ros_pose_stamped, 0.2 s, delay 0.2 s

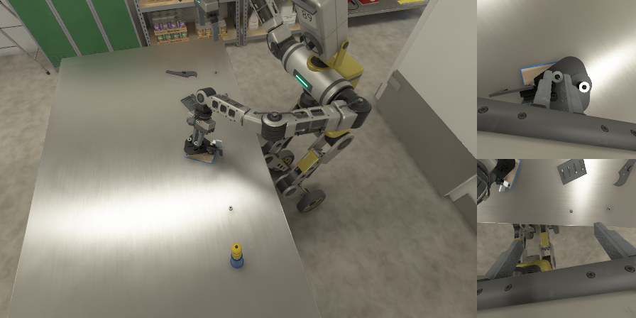R 362 -294 1181, 0 0 -100, 0 -100 0, 110. L 551 -75 856, 39 17 -90, 40 -92 0, 15. Base. Camera 715 603 1743, -26 -49 -83, -88 48 0
right_pose: {position: {x: 0.3618, y: -0.2938, z: 1.1810}, orientation: {x: -1.000, y: -0.001, z: 0.001, w: 0.002}}
right_gripper: {position: 0.1100}
left_pose: {position: {x: 0.5514, y: -0.0750, z: 0.8557}, orientation: {x: -0.956, y: -0.196, z: -0.214, w: 0.046}}
left_gripper: {position: 0.0154}
base: {forward: 0.0000, left: 0.0000, turn_left: 0.000}

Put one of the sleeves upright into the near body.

right_pose: {position: {x: 0.3620, y: -0.2934, z: 1.1814}, orientation: {x: -1.000, y: -0.001, z: 0.001, w: 0.002}}
left_pose: {position: {x: 0.5565, y: -0.0842, z: 0.8436}, orientation: {x: -0.947, y: -0.186, z: -0.258, w: 0.051}}
left_gripper: {position: 0.0004}
